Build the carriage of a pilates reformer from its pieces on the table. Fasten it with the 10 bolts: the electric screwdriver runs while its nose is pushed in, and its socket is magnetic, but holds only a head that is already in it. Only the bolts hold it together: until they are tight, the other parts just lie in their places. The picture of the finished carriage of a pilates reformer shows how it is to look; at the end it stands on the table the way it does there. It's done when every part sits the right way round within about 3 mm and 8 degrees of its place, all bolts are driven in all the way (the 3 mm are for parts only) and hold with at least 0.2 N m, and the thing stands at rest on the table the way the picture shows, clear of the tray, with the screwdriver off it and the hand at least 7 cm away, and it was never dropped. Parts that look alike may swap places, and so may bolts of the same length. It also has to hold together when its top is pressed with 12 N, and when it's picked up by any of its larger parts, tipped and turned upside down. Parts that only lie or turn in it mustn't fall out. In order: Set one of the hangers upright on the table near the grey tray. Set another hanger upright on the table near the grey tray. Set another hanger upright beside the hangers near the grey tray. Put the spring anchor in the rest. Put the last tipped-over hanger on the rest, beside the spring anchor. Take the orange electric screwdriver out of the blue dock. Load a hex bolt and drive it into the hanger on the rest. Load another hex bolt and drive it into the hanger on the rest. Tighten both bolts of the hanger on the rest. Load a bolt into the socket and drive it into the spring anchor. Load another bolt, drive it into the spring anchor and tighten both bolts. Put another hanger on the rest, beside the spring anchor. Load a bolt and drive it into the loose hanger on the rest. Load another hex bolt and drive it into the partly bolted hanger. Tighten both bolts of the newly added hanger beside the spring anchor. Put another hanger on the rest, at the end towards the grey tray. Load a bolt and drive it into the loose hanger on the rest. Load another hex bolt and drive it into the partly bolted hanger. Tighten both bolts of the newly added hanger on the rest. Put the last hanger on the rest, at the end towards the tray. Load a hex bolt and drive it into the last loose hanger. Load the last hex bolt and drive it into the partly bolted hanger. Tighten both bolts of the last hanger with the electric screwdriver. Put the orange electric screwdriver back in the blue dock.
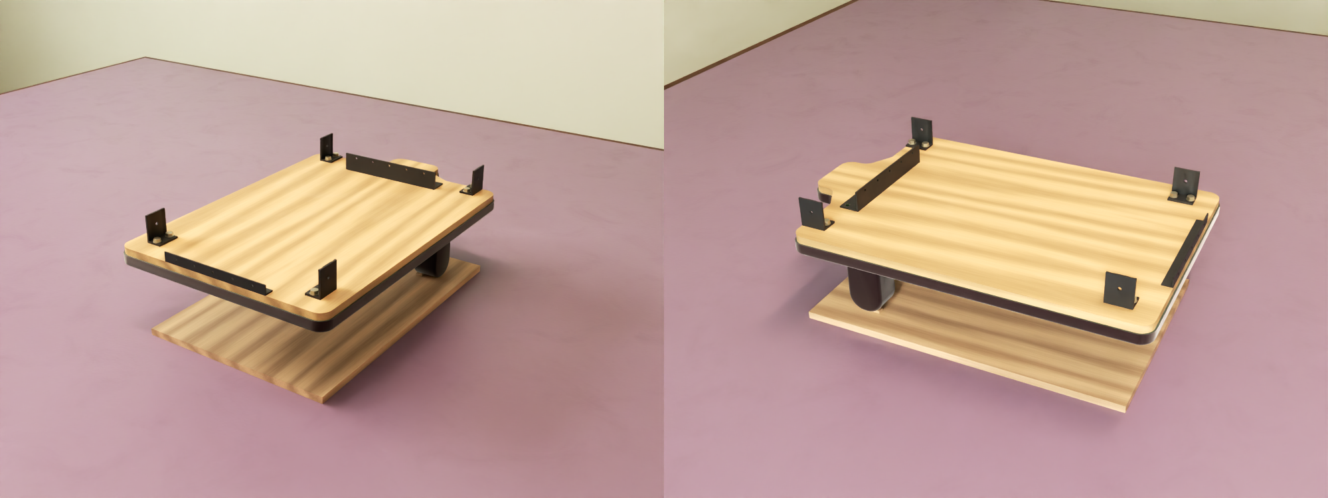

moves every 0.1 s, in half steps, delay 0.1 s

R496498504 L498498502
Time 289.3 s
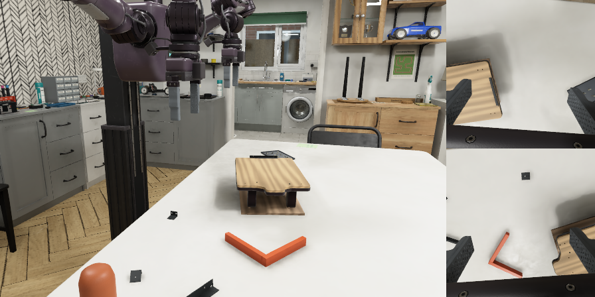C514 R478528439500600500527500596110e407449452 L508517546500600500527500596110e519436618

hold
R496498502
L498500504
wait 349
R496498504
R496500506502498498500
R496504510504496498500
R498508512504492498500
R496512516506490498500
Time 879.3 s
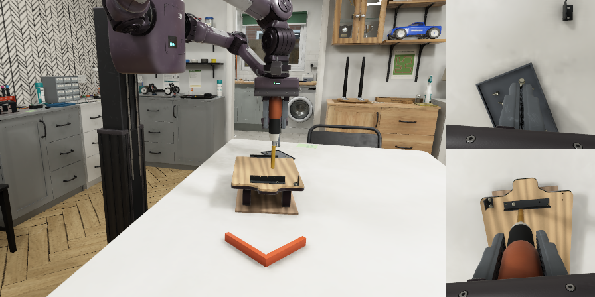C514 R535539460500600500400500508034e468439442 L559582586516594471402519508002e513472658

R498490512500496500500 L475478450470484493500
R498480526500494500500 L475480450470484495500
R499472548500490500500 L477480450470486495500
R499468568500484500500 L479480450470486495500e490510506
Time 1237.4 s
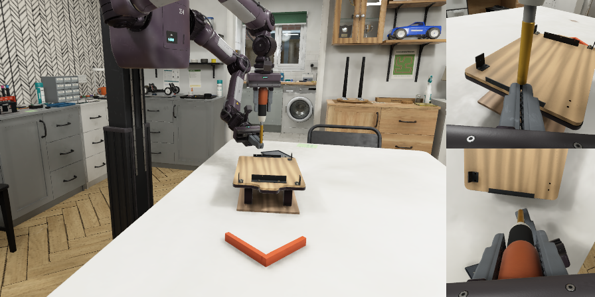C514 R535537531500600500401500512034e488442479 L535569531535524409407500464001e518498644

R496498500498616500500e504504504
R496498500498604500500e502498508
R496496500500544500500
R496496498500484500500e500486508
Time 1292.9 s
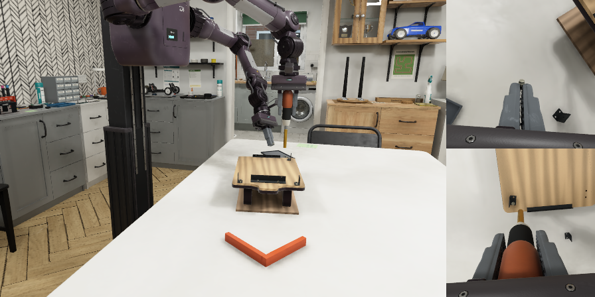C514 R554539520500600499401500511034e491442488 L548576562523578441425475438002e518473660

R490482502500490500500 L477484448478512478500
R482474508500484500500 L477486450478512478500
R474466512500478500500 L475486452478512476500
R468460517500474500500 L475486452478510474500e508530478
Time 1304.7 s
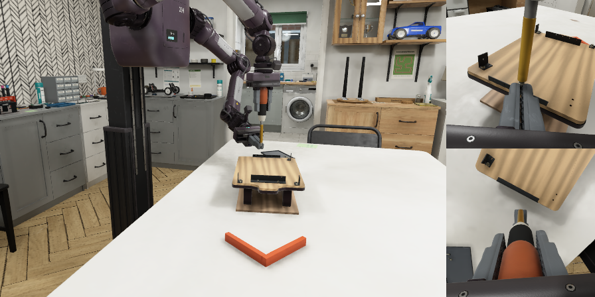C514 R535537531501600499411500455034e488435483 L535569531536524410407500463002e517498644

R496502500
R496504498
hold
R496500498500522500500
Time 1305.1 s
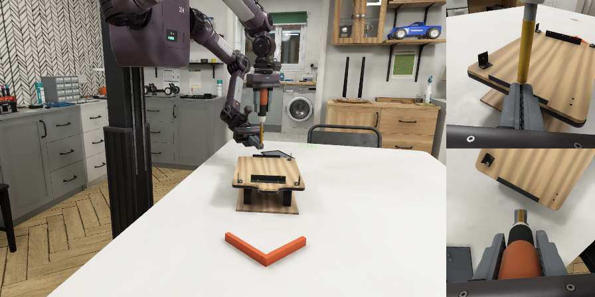C514 R535538531500600499411500455034e488435483 L535570531536524410407500463002e517498644

R496500498500568500500 L498494498
R496500498500602500500e504530490
R496500498500614500500
R496500500500618500500e504524496
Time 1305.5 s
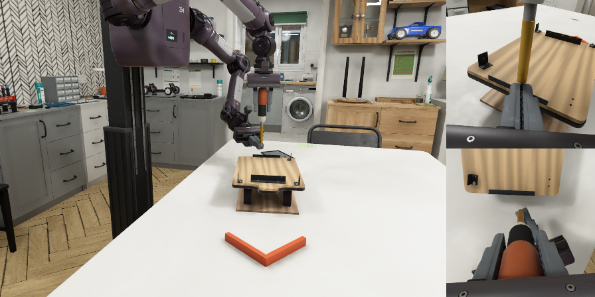C514 R535538531500600499402500520034e488441480 L535569531536524410407500463001e517497644

R494500500500616500500e502512500
R494500500500584500500
R496500500500518500500
R498498498500476500500
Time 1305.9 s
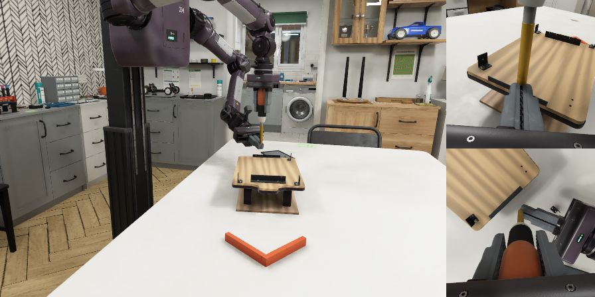C514 R534538531500600499429501571034e488443479 L535569531536524410407500463001e517498644

R496498498500480500500
R496500498500494500500
hold
hold
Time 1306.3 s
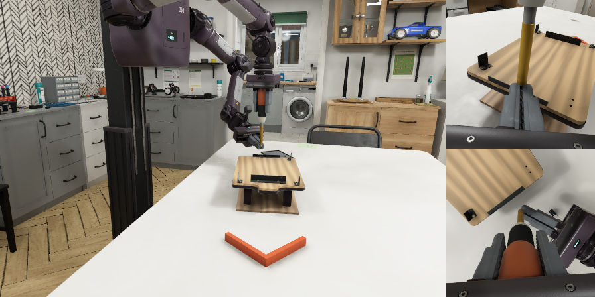C514 R535538531500600499421500562034e488442480 L535569531536524410407500463002e517498644

R496498500
hold
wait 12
L498498500500500500514
L498498500500500500510
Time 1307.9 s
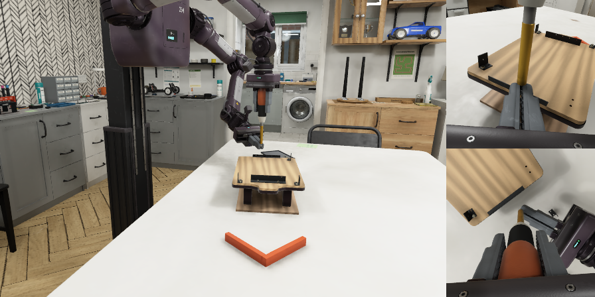C514 R534538531500600499421501562034e488442480 L535569531536524410407500463002e517498644

hold
hold
hold
hold
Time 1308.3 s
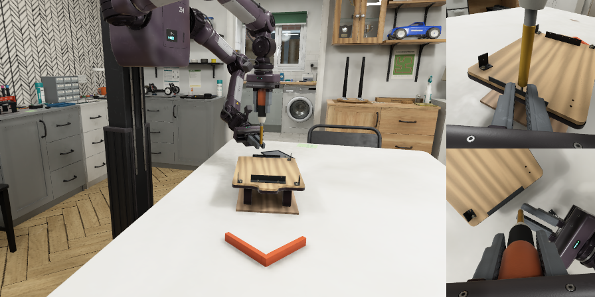C514 R534538531500600499421500562034e488442480 L535569531536524410407500463012e517497644

hold
hold
hold
hold
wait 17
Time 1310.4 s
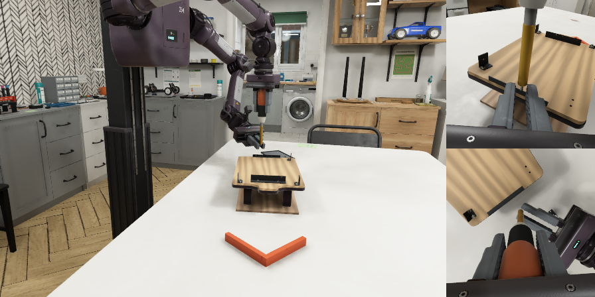C514 R534538531500600499421500562034e488442480 L535569531536524410407500463012e517497644

hold
hold
hold
hold
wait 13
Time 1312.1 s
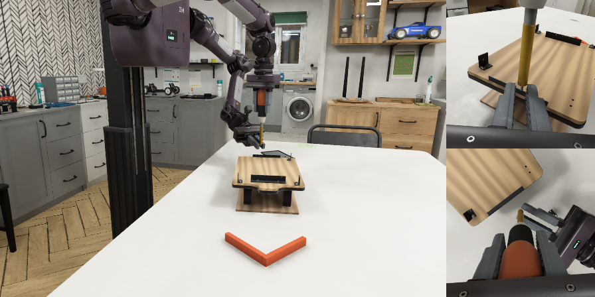C514 R534538531500600499421500562034e488442480 L535569531536524410407500463012e517497644

hold
hold
hold
hold
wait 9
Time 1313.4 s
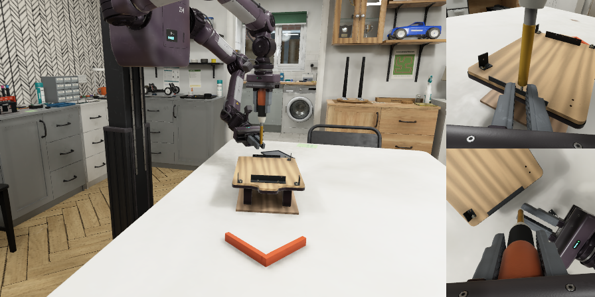C514 R534538531500600499421500562034e488442480 L535569531536524410407500463012e517497644

hold
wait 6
L496498502
L494498504
R498496498 L490498512
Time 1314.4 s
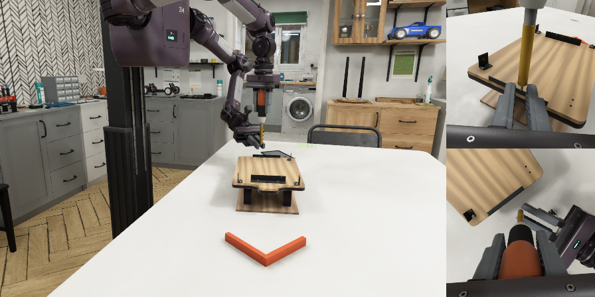C514 R534538531500600499421500562034e488442480 L535569531536524410407500463012e517497644

R498492498500498500500 L488496520
R500486496500492500500 L487492530
R506480492500488500500 L485488540500500500508
R516476484500482500500e498480504 L487484546504500504500
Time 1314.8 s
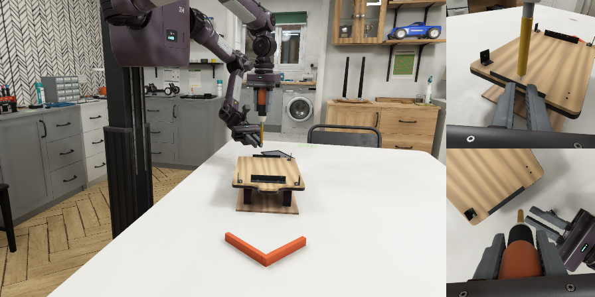C514 R535537530500600499419500558034e488441480 L532568537536524410407500463012e516495649

R524476478500476498500 L491480546508498510500
R528480474500474498500 L503478542512496516500
R531488467500472500500 L513480536516496520500
R535498467500472500500 L521478532520494524500
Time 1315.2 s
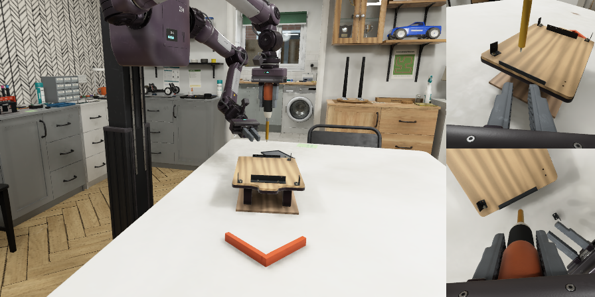C514 R540533526500600499411501545034e488438480 L532565546535532412408495461020e515487657

R537506467500472500500 L523476530522494526500
R535514469500472498500 L523476530522492526500
R531516469500474498500 L525476532522490526500
R522518478500478500500 L525476532524490526500
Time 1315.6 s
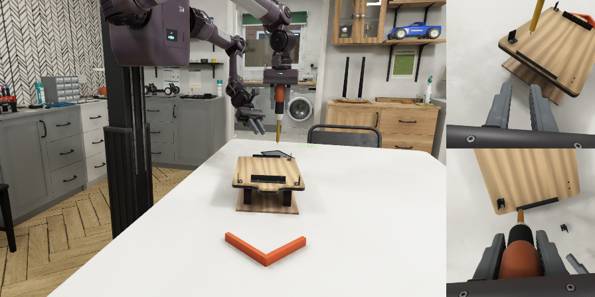C514 R550535519500600499403500523034e489439484 L538560554531554422413483454020e513471667

R516514486500482498500 L523476534524490524500
R506508492500490498500 L523476534524488524500
R500504496500496500500 L521476534524488524500
L521474534526488524500
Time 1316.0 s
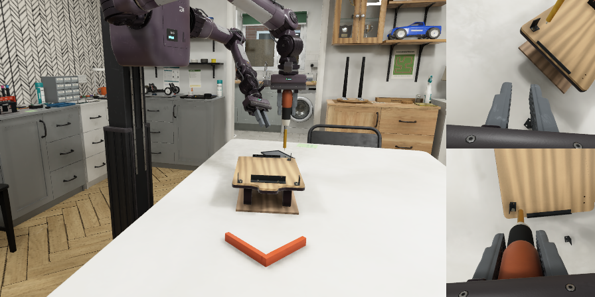C514 R553538516500600499401500512034e490440485 L544554561526572436421477443020e511464670

L523476534526486522500
L523478534526486520500e526482482
Re502496508 L523478534526486520500
L525476534526484520500
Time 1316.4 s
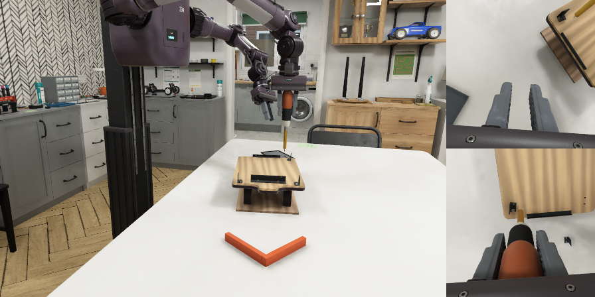C514 R553539516500600499401500511034e490440486 L549550569519586453432477431020e515460667

L523478536526484520500
L525480536528484517500
L527480534528482517500
L527484534528482517500
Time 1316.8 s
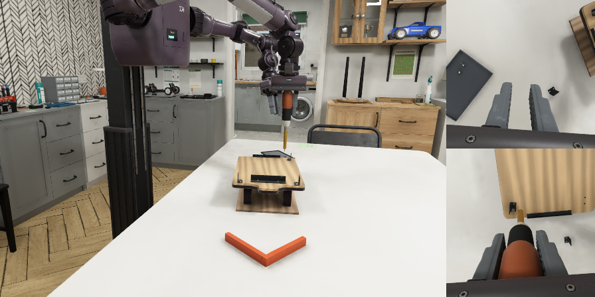C514 R553539516500600499401500511034e490439486 L555545578511596474444484418020e521457661

L525490534528484515500
L521496530526486512500
L514502524522488510500e529490455
L508504516514490508500
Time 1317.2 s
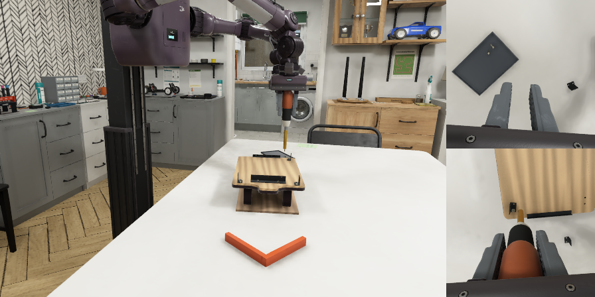C514 R553539516500600499401500511034e490439486 L561543584503600492455494411020e527456654

L504504510510494504500e516488474
Re500512506
Le506496492
hold
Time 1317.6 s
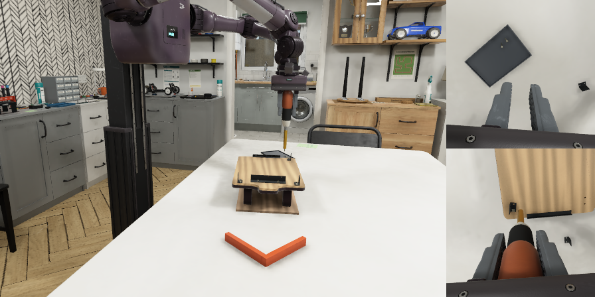C514 R553539516500600499401500511034e490439486 L562544587500600500460500408020e530454649

hold
hold
hold
hold
hold
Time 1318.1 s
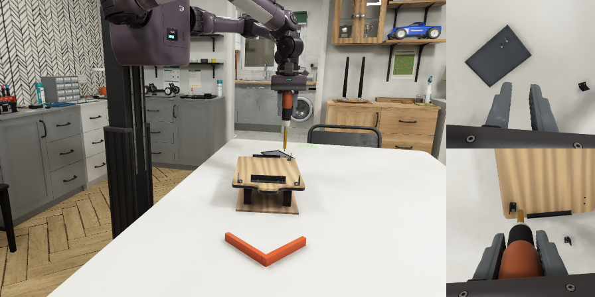C514 R553539516500600499401500511034e490439486 L562544587500600500460500409020e530453649

hold
hold
hold
hold
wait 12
